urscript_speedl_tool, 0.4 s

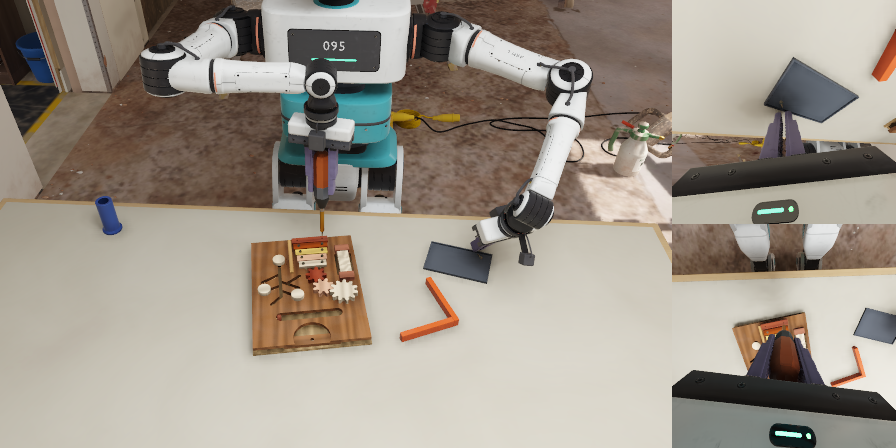R -30 781 1021, -1 100 0, 97 1 -23, 33. L 339 941 1004, -18 84 51, -94 0 -33, 6. Base. Camera 975, 0 66 75, 100 0 0

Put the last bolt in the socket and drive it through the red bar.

speedl(in_tool([0.008, -0.004, 0.020, 0.00, 0.00, 0.00]), a=5) # right
rq_move(208) # right
speedl(in_tool([0.020, 0.000, 0.012, -0.01, 0.00, -0.02]), a=5) # left
rq_move(239) # left
set_base([0.000, 0.000, 0.000])
